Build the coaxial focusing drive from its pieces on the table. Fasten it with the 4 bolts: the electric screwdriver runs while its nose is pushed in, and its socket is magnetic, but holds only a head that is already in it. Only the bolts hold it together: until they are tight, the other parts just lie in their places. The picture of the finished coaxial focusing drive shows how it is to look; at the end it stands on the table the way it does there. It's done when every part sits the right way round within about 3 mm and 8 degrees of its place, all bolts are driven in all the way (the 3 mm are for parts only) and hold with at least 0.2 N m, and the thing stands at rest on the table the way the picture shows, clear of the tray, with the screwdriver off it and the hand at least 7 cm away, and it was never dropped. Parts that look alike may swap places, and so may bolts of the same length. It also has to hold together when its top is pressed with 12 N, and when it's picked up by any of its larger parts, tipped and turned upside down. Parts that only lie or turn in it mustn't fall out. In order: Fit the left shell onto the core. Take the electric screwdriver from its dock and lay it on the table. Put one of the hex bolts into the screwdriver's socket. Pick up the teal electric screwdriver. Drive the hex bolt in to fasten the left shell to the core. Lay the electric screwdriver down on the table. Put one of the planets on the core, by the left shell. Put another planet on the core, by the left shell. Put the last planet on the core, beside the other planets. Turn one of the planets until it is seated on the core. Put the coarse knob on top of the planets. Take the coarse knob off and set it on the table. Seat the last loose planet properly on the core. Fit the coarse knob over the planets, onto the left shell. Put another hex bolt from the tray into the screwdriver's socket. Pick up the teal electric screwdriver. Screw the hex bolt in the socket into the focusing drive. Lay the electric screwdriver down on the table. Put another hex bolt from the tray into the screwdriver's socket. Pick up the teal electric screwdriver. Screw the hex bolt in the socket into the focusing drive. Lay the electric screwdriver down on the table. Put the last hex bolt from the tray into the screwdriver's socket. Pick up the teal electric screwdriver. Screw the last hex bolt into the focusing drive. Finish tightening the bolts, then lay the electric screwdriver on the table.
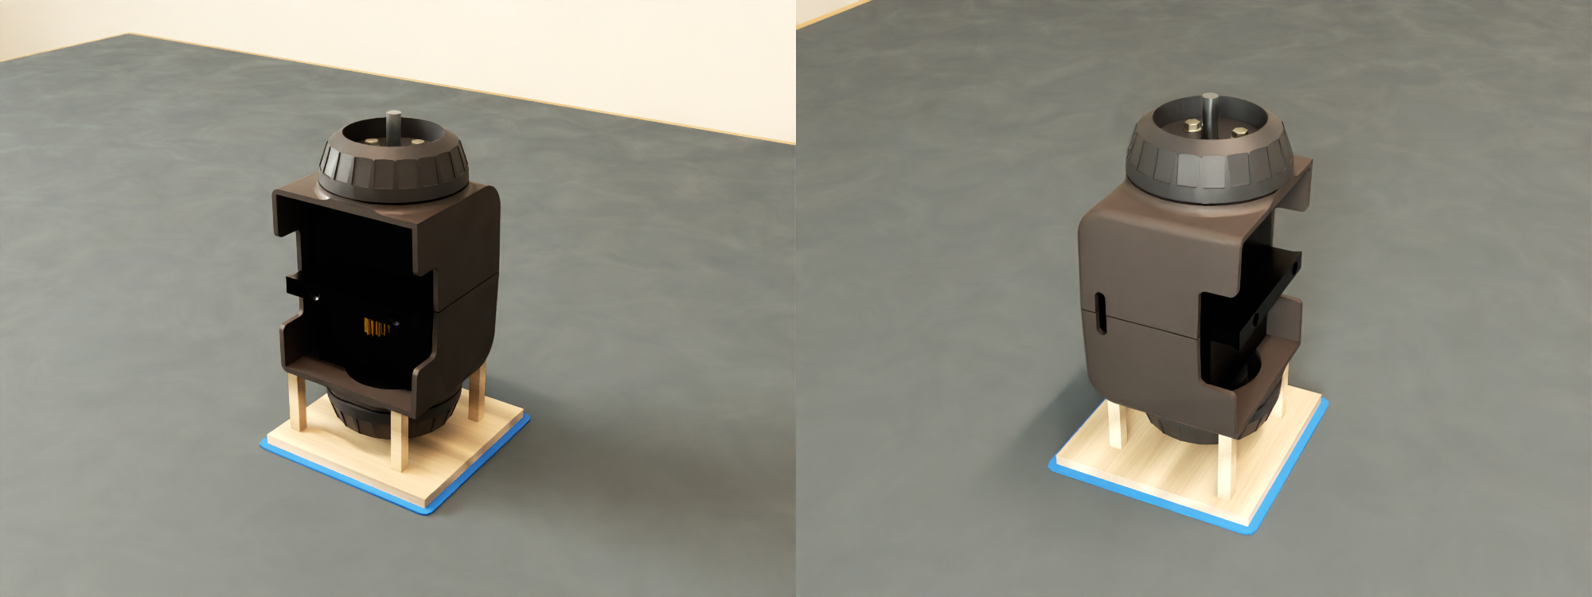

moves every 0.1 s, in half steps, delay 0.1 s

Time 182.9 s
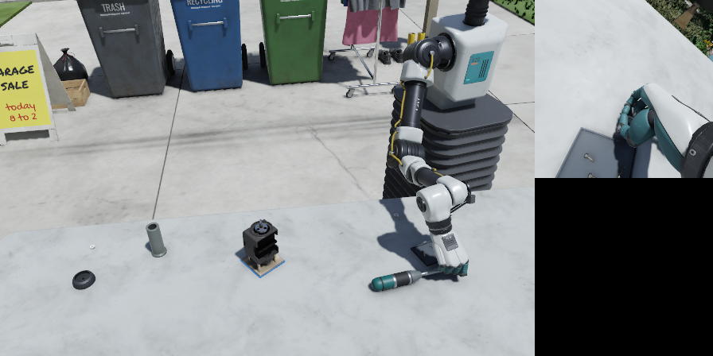C535 R620747475512598517530513405000t519541605i519553607m507545562r490543556l478542551e606710567

R499498501471500492500
R499496501471500492500
R497496503472500490500
R497496503471502492500
R496496504471502492500i503486487
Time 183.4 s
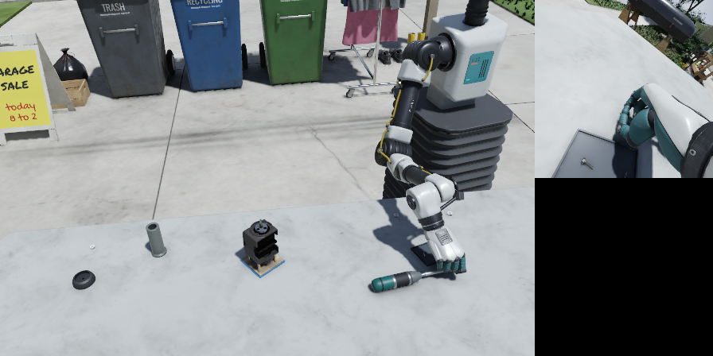C535 R619747474519598494530489405000t519541605i519553607m507545562r490543556l478542551e599715578

R498496504471500492500
R497498503471500492500
R497498500471500492500
R497498500471500492500
R497498500471500492500t499510496
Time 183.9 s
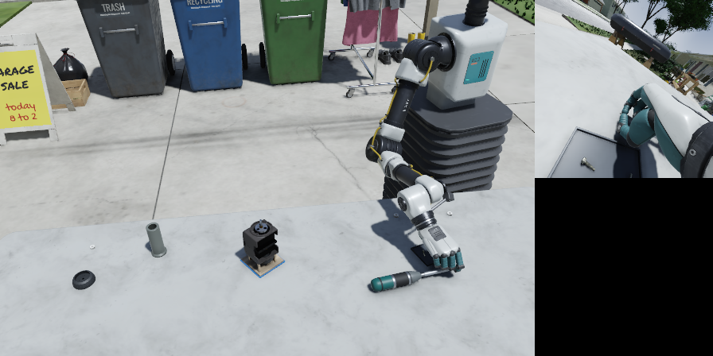C535 R619747474525593471528465411000t519541605i519553607m507545562r490543556l478542551e593717587

R497498500471500492500
hold
R499496501503500500500
R499496501522500507500
R497496500531500510500
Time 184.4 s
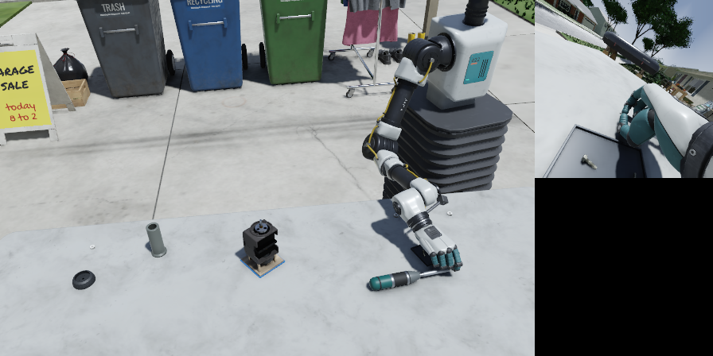C535 R619746473528588461527454415000t519541605i519554607m507545562r490543556l478542551e591718592

R497496503534500510500
R497496503534500510500
R497496503536500510500
R497498500536500510500
R497498500536500510500
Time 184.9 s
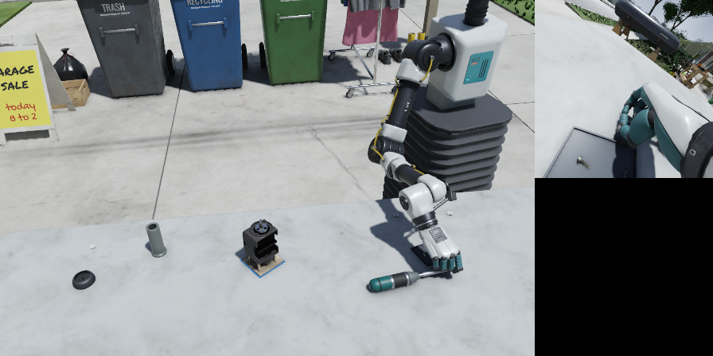C535 R618747474520597486529481406000t519541606i519553607m507545562r490543556l478542551e594716583

R497498500534500510500
R496496501534500510500
R496496501534500510500
R497494503536500510500
R496496504536500510500
